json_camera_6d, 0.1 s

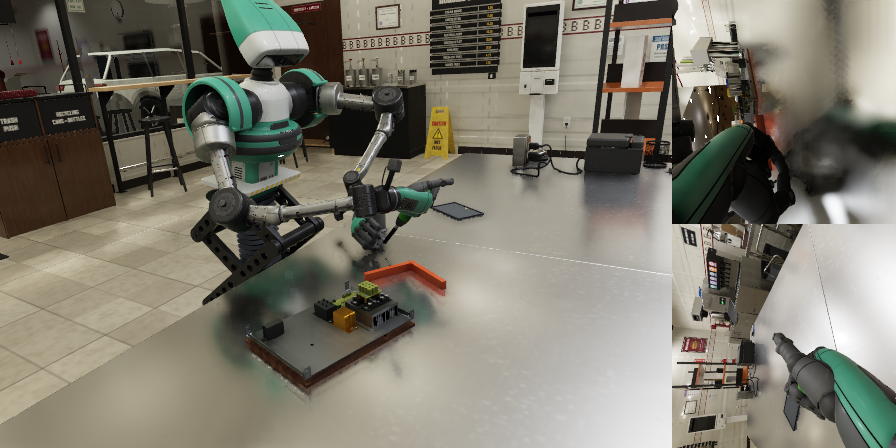R 226 -107 1207, 34 -50 79, 87 49 -6, 0, tips 65 95 80, 22 42 74, 5 40 74, -11 39 73, -29 45 75. L 122 66 1269, 69 71 -17, 52 -31 80, 0, tips 18 -40 106, 19 -51 108, 6 -45 65, -10 -42 58, -22 -41 53. Base. Camera 484, -6 -94 -32
{"right": {"position": [0.226, -0.107, 1.207], "rotation": [0.362, -0.709, -0.605, 0.867, 0.494, -0.061], "gripper": 0.000, "thumb": [0.065, 0.095, 0.080], "index": [0.022, 0.042, 0.074], "middle": [0.005, 0.040, 0.074], "ring": [-0.011, 0.039, 0.073], "little": [-0.029, 0.045, 0.075]}, "left": {"position": [0.122, 0.066, 1.269], "rotation": [-0.510, 0.636, 0.579, 0.519, -0.310, 0.797], "gripper": 0.000, "thumb": [0.018, -0.040, 0.106], "index": [0.019, -0.051, 0.108], "middle": [0.006, -0.045, 0.065], "ring": [-0.010, -0.042, 0.058], "little": [-0.022, -0.041, 0.053]}, "base": [0.000, 0.000, 0.000]}

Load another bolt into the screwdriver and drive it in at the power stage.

{"right": {"position": [0.228, -0.111, 1.204], "rotation": [0.366, -0.710, -0.601, 0.865, 0.497, -0.061], "gripper": 0.000, "thumb": [0.064, 0.095, 0.080], "index": [0.022, 0.044, 0.071], "middle": [0.005, 0.042, 0.069], "ring": [-0.012, 0.040, 0.070], "little": [-0.029, 0.045, 0.074]}, "left": {"position": [0.122, 0.067, 1.270], "rotation": [-0.512, 0.636, 0.577, 0.517, -0.309, 0.798], "gripper": 0.000, "thumb": [0.018, -0.043, 0.104], "index": [0.020, -0.047, 0.106], "middle": [0.006, -0.045, 0.065], "ring": [-0.010, -0.042, 0.058], "little": [-0.021, -0.041, 0.053]}, "base": [0.000, 0.000, 0.000]}
